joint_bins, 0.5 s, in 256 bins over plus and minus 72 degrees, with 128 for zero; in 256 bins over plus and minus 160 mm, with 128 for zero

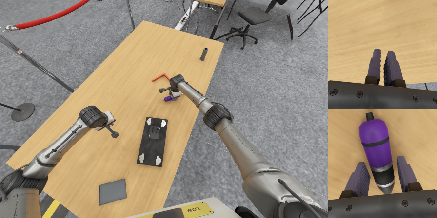R joints 53 12 -56 45 51 -79 104, 640 -160 788, -1 6 -100, 98 18 0, 50. L joints 38 49 -52 117 50 -97 79, 456 263 918, 16 7 -98, -43 90 -1, 10. Torso joints 391. Base. Head -10 65. Camera 219 -11 1517, 41 -7 -91, -18 -98 0

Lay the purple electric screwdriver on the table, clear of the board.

131 135 132 149 129 111 137 190 128 128 128 128 128 128 128 28 128 128 128 128 128 128
